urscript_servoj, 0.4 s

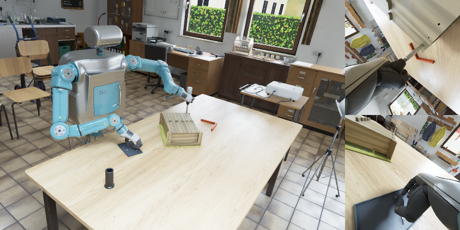R joints 26 25 -55 115 12 -68 49, 400 -20 18, -7 23 -97, 95 31 0, 4, tips 18 33 107, 18 61 108, 6 44 74. L joints 35 80 -48 124 5 -91 10, 424 551 205, -6 96 -29, -96 2 28, 0, tips 37 -65 102, 20 -34 72, 6 -34 71. Torso joints 290. Base. Camera 1308 -997 841, -51 76 -40, 80 59 10
servoj([0.4557, 0.4318, -0.9618, 2.0092, 0.2162, -1.1914, 0.8599]) # right
rq_move(244) # right
set_thumb([0.018, 0.033, 0.107]) # right
set_index([0.018, 0.061, 0.108]) # right
set_middle([0.006, 0.044, 0.074]) # right
servoj([0.6116, 1.3882, -0.8420, 2.1567, 0.0810, -1.5943, 0.1815]) # left
rq_move(255) # left
set_thumb([0.037, -0.065, 0.102]) # left
set_index([0.020, -0.034, 0.072]) # left
set_middle([0.006, -0.034, 0.071]) # left
set_torso([0.290])
set_base([0.000, 0.000, 0.0000])

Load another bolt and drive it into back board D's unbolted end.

servoj([0.4576, 0.4304, -0.9618, 2.0072, 0.2180, -1.1925, 0.8591]) # right
rq_move(245) # right
set_thumb([0.018, 0.034, 0.107]) # right
servoj([0.6091, 1.3765, -0.8481, 2.1493, 0.0685, -1.5982, 0.1829]) # left
set_thumb([0.034, -0.070, 0.100]) # left
set_index([0.022, -0.044, 0.055]) # left
set_middle([0.007, -0.042, 0.055]) # left
set_base([0.000, 0.000, -0.0002])
